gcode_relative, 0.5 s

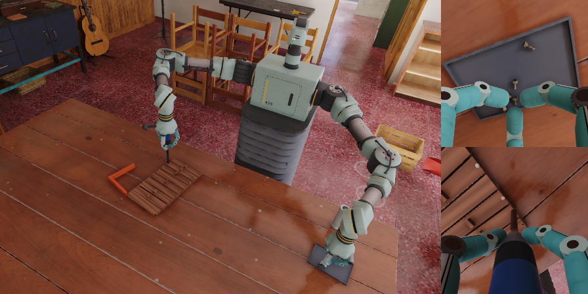R 444 -386 125, -1 -1 -100, -96 -27 1, 21, tips 0 -18 146, 17 8 146, -17 8 146. L 579 417 32, 0 0 -100, -5 100 0, 14, tips 0 15 132, 13 -8 133, -12 -7 132. Base. Camera 1290 244 997, -71 -30 -64, -45 89 8

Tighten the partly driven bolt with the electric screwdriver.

T1 G91 G1 X0.0 Y0.0 Z0.0 A0.0 B0.0 C0.0 S6.1
T1 M100 (middle) -0.3 -1.4 -1.0
